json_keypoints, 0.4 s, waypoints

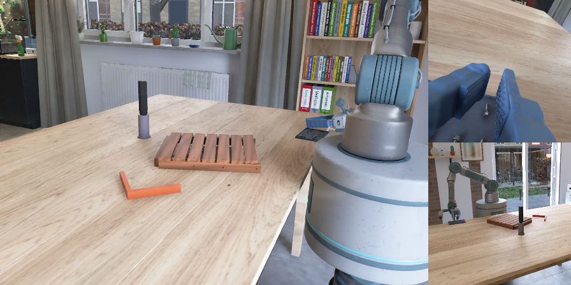R 256 -459 47, 96 -11 -25, -11 -99 0, 12. Base. Camera 66 942 405, 37 -87 -32, -92 -40 3
{"arm": {"points": [140.6, -446.2, 76.9, 257.9, -443.5, 46.8, 254.2, -475.3, 47.0]}, "base": [0.0, 0.0, 0.000]}

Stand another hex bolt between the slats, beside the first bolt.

{"arm": {"points": [141.0, -446.1, 61.3, 258.3, -443.4, 31.3, 254.7, -475.3, 31.4]}}
